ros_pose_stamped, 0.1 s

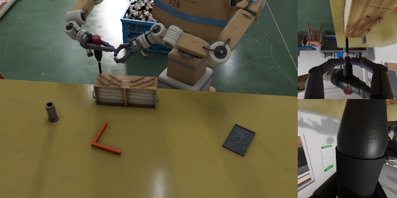R 533 -135 1057, 17 98 0, -98 17 0, 0, tips 0 24 143, 0 30 158. L 471 -154 981, 55 -66 -50, 77 64 0, 12, tips 0 14 130, 0 -14 130. Base. Camera 1282 576 1781, -60 -39 -70, -56 83 1
right_pose: {position: {x: 0.5325, y: -0.1352, z: 1.0566}, orientation: {x: -0.455, y: 0.541, z: 0.453, w: 0.543}}
right_gripper: {position: 0.0000}
right_thumb: {thumb_x: 0.0000, thumb_y: 0.0235, thumb_z: 0.1428}
right_index: {index_x: 0.0000, index_y: 0.0304, index_z: 0.1576}
left_pose: {position: {x: 0.4708, y: -0.1537, z: 0.9814}, orientation: {x: 0.367, y: 0.785, z: -0.212, w: 0.452}}
left_gripper: {position: 0.0119}
left_thumb: {thumb_x: 0.0000, thumb_y: 0.0142, thumb_z: 0.1301}
left_index: {index_x: 0.0000, index_y: -0.0143, index_z: 0.1305}
base: {forward: 0.0000, left: 0.0000, turn_left: 0.000}

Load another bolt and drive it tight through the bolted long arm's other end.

right_pose: {position: {x: 0.5324, y: -0.1357, z: 1.0549}, orientation: {x: -0.455, y: 0.541, z: 0.454, w: 0.543}}
right_thumb: {thumb_x: 0.0030, thumb_y: 0.0600, thumb_z: 0.1049}
right_index: {index_x: -0.0030, index_y: -0.0306, index_z: 0.1356}
left_pose: {position: {x: 0.4706, y: -0.1538, z: 0.9815}, orientation: {x: 0.367, y: 0.785, z: -0.212, w: 0.452}}
left_gripper: {position: 0.0116}
left_thumb: {thumb_x: 0.0000, thumb_y: 0.0137, thumb_z: 0.1299}
left_index: {index_x: 0.0000, index_y: -0.0134, index_z: 0.1303}
base: {forward: 0.0000, left: 0.0001, turn_left: 0.000}
